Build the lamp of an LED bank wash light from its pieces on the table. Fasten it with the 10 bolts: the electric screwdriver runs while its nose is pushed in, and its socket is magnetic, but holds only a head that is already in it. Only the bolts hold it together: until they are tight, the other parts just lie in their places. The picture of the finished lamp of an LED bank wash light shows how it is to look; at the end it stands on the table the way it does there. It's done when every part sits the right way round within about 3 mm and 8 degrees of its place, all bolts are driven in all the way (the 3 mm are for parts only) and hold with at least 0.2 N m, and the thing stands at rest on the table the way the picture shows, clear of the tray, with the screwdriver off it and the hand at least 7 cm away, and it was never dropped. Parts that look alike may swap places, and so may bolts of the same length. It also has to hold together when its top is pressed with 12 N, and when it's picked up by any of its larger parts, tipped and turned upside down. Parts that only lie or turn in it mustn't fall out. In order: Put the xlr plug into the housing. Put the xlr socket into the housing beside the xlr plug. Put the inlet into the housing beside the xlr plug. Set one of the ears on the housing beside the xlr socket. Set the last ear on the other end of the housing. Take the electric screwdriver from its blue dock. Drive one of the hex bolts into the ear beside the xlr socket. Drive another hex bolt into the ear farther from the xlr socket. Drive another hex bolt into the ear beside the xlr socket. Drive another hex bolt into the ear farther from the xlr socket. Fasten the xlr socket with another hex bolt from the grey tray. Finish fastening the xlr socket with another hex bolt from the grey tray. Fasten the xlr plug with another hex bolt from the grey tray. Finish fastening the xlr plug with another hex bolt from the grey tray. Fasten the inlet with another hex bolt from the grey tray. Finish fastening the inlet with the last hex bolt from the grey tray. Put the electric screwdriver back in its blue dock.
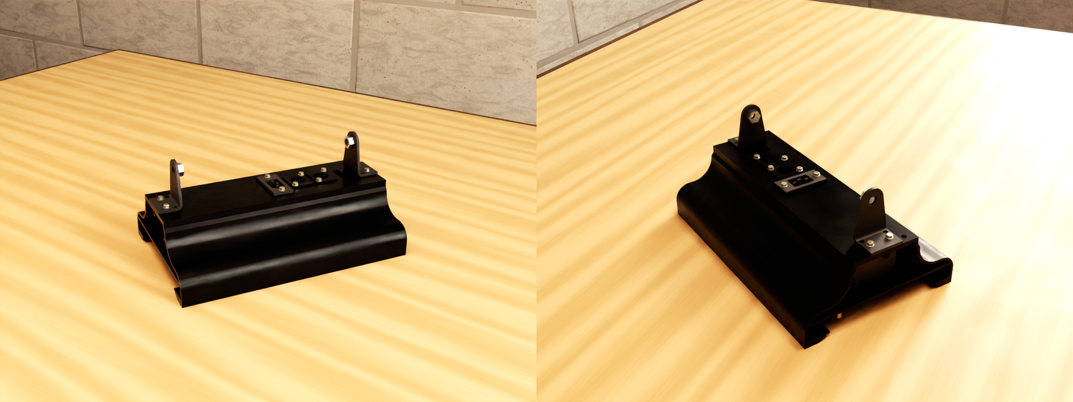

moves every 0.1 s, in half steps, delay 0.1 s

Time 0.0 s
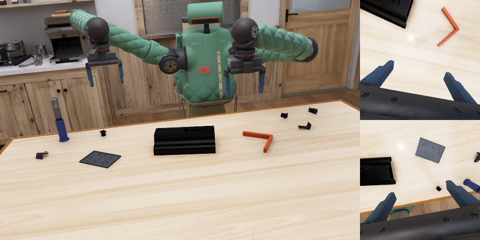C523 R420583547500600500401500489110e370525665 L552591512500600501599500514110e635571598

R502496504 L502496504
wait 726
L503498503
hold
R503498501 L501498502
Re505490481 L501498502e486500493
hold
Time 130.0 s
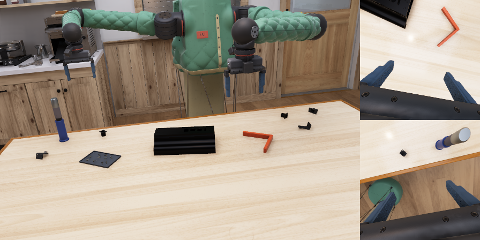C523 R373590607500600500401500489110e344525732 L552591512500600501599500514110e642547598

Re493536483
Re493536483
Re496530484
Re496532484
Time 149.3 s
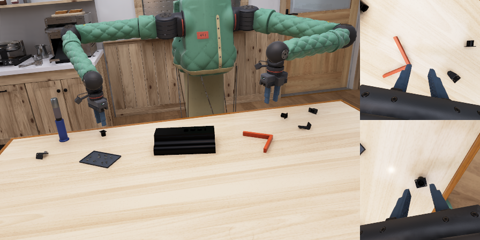C523 R392643586500600501433499574042e341546695 L591622567494600507588502548037e696567636

L548536567505488502500
L550532566505488502500
L549532564504488500500
L550534566504488500500
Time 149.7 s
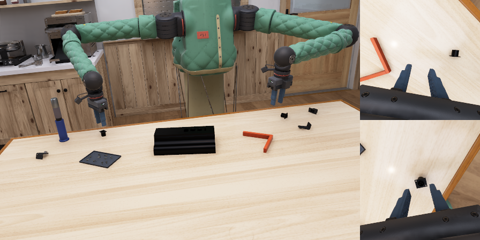C523 R392643586500600501433499574042e342546695 L602630582491599509583502556037e706569650

L550534568503488501500
L550534568503488501500e534500566
Re502506488 L550536568504488500500
L545536561505490502500
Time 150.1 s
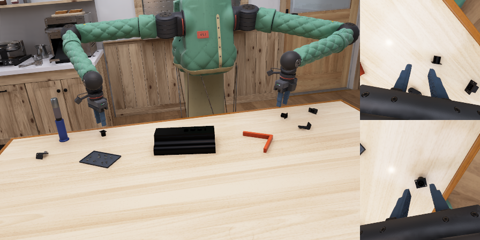C523 R392642586500600501433499574042e342546695 L612638596490599511577501564037e715570666

L537534552503492503500
L523526534501494502500e511496530
Re502502488 L510522519
L504512509
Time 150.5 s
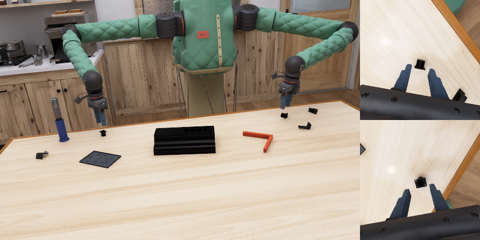C523 R392642586500600501433499574042e342546695 L619645605488599512573501568037e721570678

hold
hold
L501498502
hold
hold
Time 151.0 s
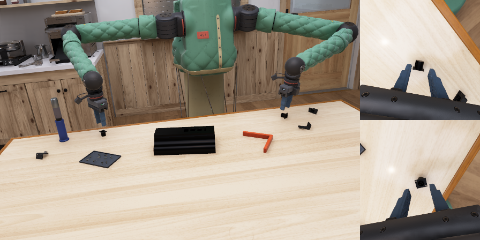C523 R392643586500600501433499574042e342546695 L619646606488599512573500568037e721571679

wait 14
R502508504
R502522504
R500532506
R500538506
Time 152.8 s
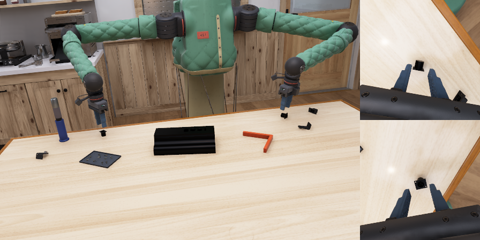C523 R392645586500600501433499574042e342547694 L619646606488599512573500568037e721571679

R502534504
R503522503
R502510504498500501500
hold
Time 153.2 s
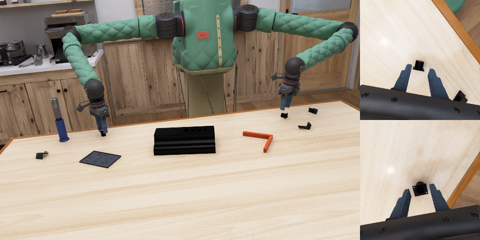C523 R392653587500600501433499574042e342548692 L619646606488599512573500568037e721571679

hold
hold
hold
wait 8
R501496502500500500460
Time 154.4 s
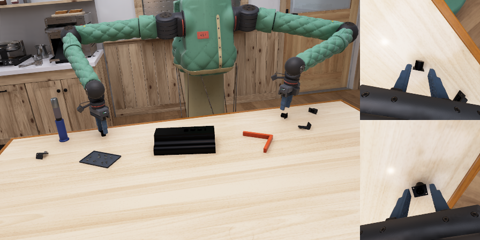C523 R392654587500600500433500574042e342548692 L619646606488599512573500568037e721571679

R501496502500500500460
R501496502500500500461
hold
R503494501
R501486502
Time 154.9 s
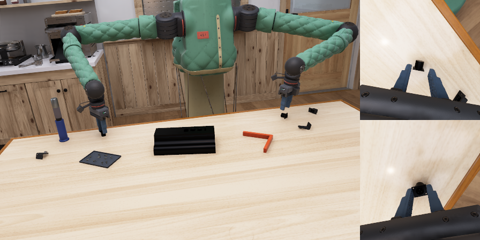C523 R392654587500600500433500574029e342548692 L619646606488599512573500568037e721571679

R503476501500498500500
R507462501500496500500
R520454496500490500500
R538452488500476500500
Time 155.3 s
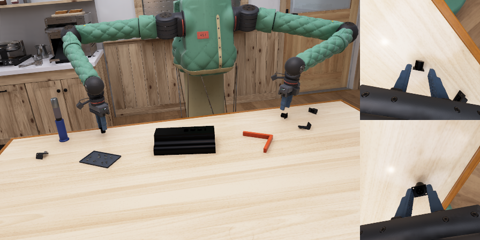C523 R393648587500600500431500572029e342547693 L619646606488599512573500568037e721571679

R558458482502464499500
R572464476501456497500
R582468472501450497500e513508429
R582468474501450497500
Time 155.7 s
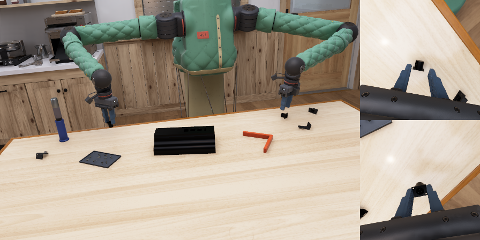C523 R406640582501600501413500550029e343548687 L619646606488599512573500568037e721571679

R584468473501448497500e519506422
R579472475501452497500
R580472475501452497500e524506423
R579480475501452497500 Le497510493
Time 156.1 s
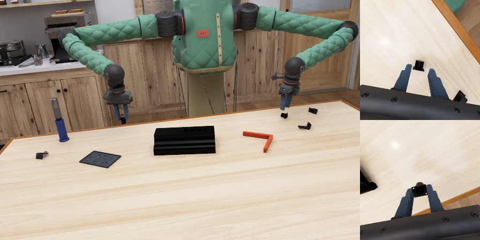C523 R424634575502600503401502513029e346549673 L619646606488599512573500568037e721570679

R582482472500452496500e530506418
R584484473500450496500
R586478472498450496500
R589486475498450496500e541506413
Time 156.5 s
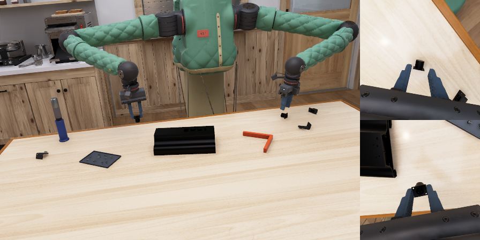C523 R443630568504600504403505476029e352550657 L619646606488599512573500568037e721569679

R590484471498448496500
R585480470500450496500
R582482474500452496500
R579492477498452496500
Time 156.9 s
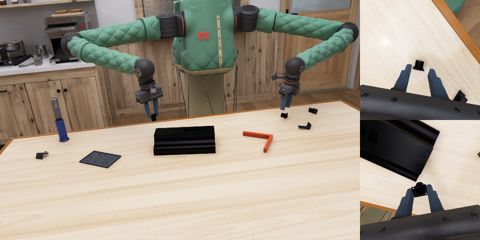C523 R463627562505600506420507441029e361551640 L619646606488599512573500568037e721571679

R580494475498452494500
R582496472498452494500e559504425
R583498469498450494500
R583498469498450494500
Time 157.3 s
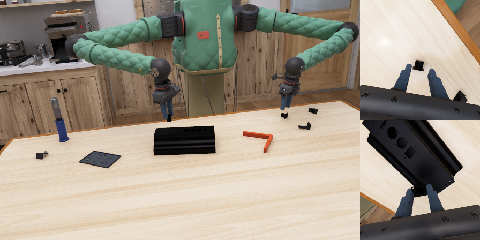C523 R481627556506600507448509415029e371552625 L619646606488599512573500568037e721571679

R583502471498452494500
R583500471498452494500e571508433
R570504475498458494500 Le495504489
R548514484498470494500e548512460
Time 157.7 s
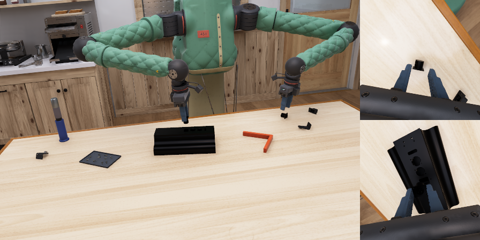C523 R499627549507599509482510402029e385553611 L619646606488599512573500568037e721570679

R526522494498482496500 Le496510491
R507512497497492499500
R499516503500498500500
hold
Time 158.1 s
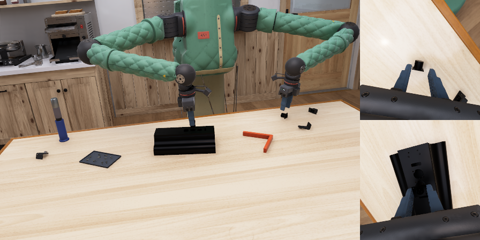C523 R504632548508599509494509401029e391556606 L619646606488599512573501568037e721570679

hold
R499498503
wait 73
R498498501
R499502503
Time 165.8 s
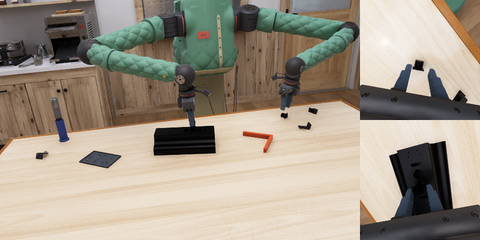C523 R504633548508599509494509401029e391557606 L619646606488599512573501568037e721570679

R499506503
R499506503e510502493
R499506503 Le493506490
R500504504e509504492
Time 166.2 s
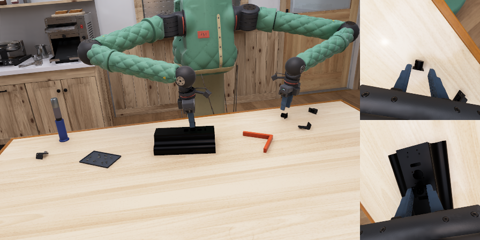C523 R504634548508599509494509401029e391557606 L619646606488599512573500568037e721570679

R498506505
R498498501
R499502503
R499504503
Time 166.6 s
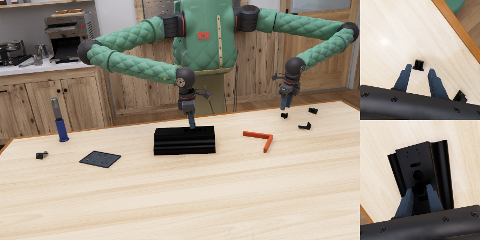C523 R504636548508599509494509401029e391557606 L619646606488599512573501568037e721571679

R499502503
R499498503
hold
hold
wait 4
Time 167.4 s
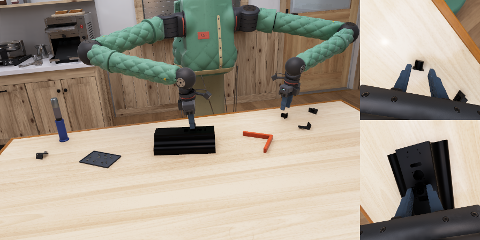C523 R504636548508599509494509401029e391557606 L619646606488599512573501568037e721571679

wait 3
R498498501
R496498500
hold
R496500500
R497498497
R495498498
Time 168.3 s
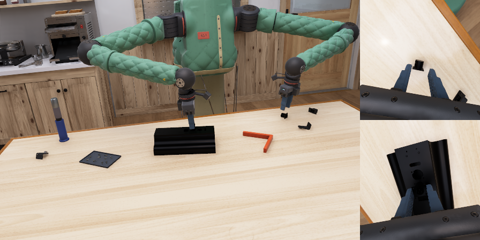C523 R504636548508599509494509401029e391557606 L619646606488599512573501568037e721571679

R497498499498502501500
R497500499495502504500
R498500501493500505500
R498498501492500508500
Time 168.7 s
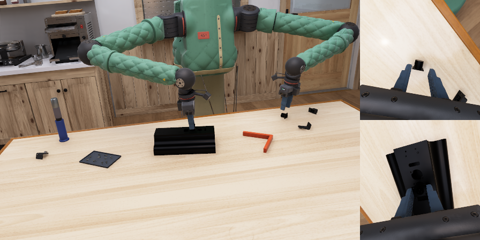C523 R504636548507599508493509401029e391557606 L619646606488599512573501568037e721571679

R499498503491500508500
R499498503491500508500
R500498504492500506500
R499498503
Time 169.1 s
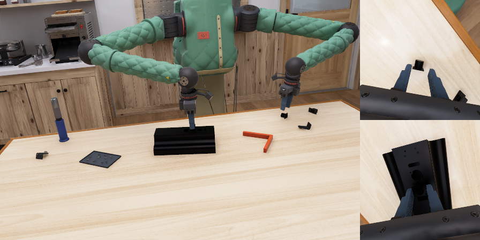C523 R504637548502600502493502400029e392556605 L619646606488599512573501568037e721571679

hold
hold
hold
Re503598512
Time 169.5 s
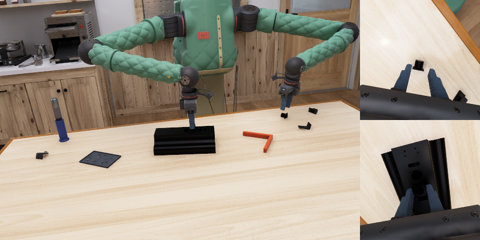C523 R504637548501600500493500400029e392556605 L619646606488599512573501568037e721571679

hold
hold
R499496503500500500500
R499502503
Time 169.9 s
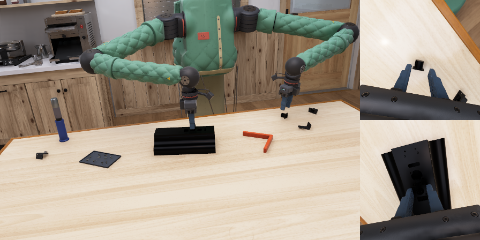C523 R504637548501600500493500400029e391568607 L619646606488599512573501568037e721571679

R499508503
R499510503
R499510503
R499508503
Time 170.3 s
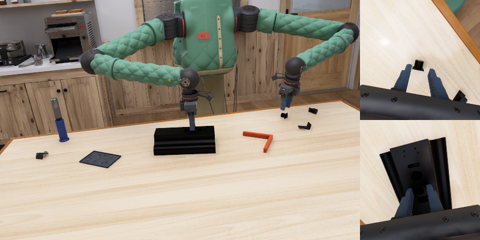C523 R504639548500600500493500400029e392569607 L619646606488599512573501568037e721571679

R498506501
R498504501
R498502501
hold
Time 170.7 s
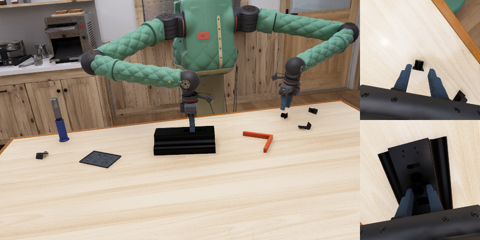C523 R504640548500600500493500400029e392570607 L619646606488599512573501568037e721571679

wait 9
R499496503
hold
hold
hold
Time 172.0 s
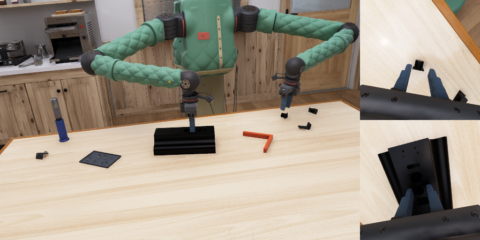C523 R504640548500600500493500400029e392570607 L619646606488599512573501568037e721571679

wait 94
L497504503
L496516506501498502500
L495528509
L493538509
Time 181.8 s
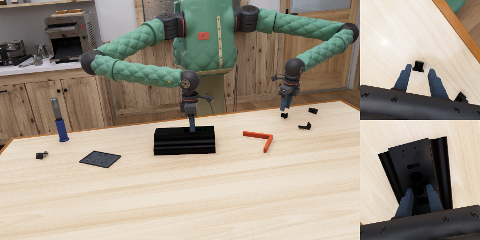C523 R504640548500600500493500400029e392570607 L619648606487598512573501568037e721572679

L491538508502500499500
L494528507
L497516503
hold
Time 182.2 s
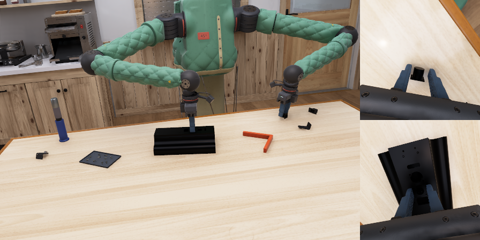C523 R504640548500600500493500400029e392570607 L618656608487598514573500568037e720575678

hold
L499496503
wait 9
R498498501500500500514 L498498501500500500463
R498498501500500500509
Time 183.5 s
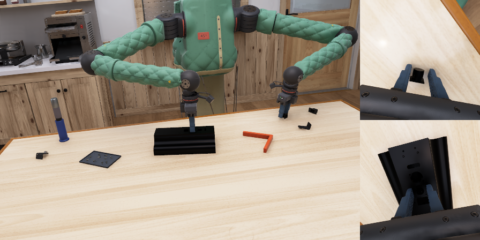C523 R504640548500600500493500400029e392570607 L618657608487598513573500568037e720576678

hold
hold
hold
R499490503 L499492503
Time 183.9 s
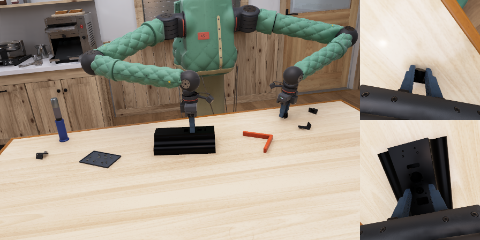C523 R504640548500600500493500400038e392570607 L617657608487598514573500568022e720576678

R499482503 L499484503
R504470505502506499500 L496470502498500501500
R511460506504514498500 L493458499496502502500e499484492
R524458510509530496500 L480452489491512504500
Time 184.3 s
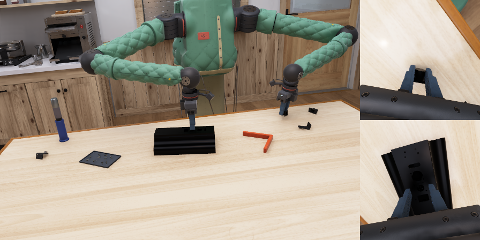C523 R505636548500600501490501400038e392569607 L617653608487598513573501568022e720575679

R538464512515544494500 L460452478483522505500
R547472513517552495500 L442458466476532506500
R550470511519556499504 L429460456471538508500
R549470514522556500500e542504471 L425462456466542508500
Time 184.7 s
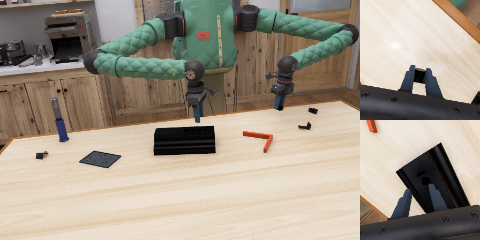C523 R514629550506599511457512410038e396568604 L608644601484599501584513552022e719573674

R552468515522558500500 L426460458465542504500
R550466516522556501500 L426458459464540502500
R548468516523554503500 L424458458463540500500e470504445
R549466514524554505500 L425458456462540499500
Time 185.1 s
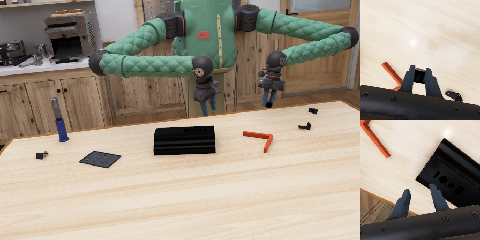C523 R525623553512596524424525440042e404569599 L592636591479596481595525518022e714574664

R551468513525554507500e545500472 L424460454464540496500
R554468514528554510500 L422460455462540492500
R552468515529554512500 L424460458461538490500
R551466513527552512500 L426458459461534490500e457496440
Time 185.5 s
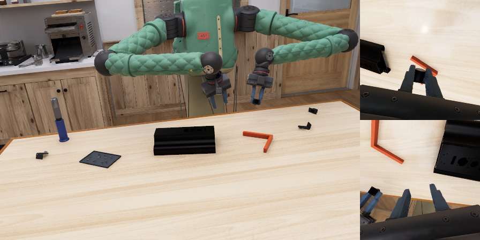C523 R536616555518591537405526482042e412568594 L576628580474589462596520481022e706575652

R551468513528550514500e545498479 L429460461462532488500
R553466512530550515500 L440466467469526489500
R554466514531550517500 L458476477479518492500
R547476515527542517500 L480490489490510496500
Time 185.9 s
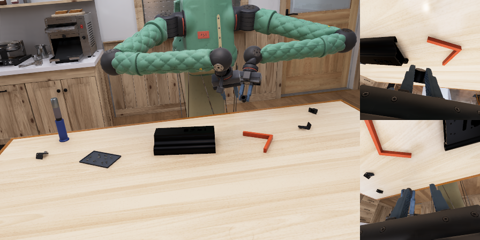C523 R547609558524584548404514524042e420567589 L562621571471580447590504457022e698572640

R542480517523534514500 L492492497
R529492516515524509500 L501496502498500501500
R514502513508512503500
R506502508503504501500
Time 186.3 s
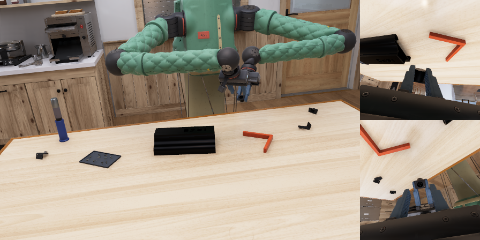C523 R555607561528579554412500547042e426567587 L561620570470578445589502454022e696572638

hold
R499498503
hold
hold
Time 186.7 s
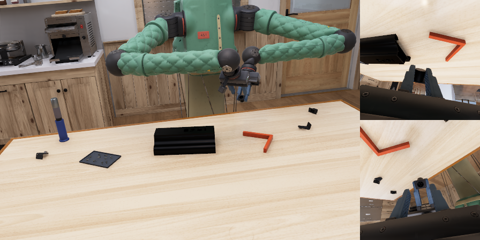C523 R556608562529579555412499548042e426567587 L560620570470578445589502454022e696573638

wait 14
R503504507e511500495
R507514517499502503500
R510522524500502504500
R512526528499502503500
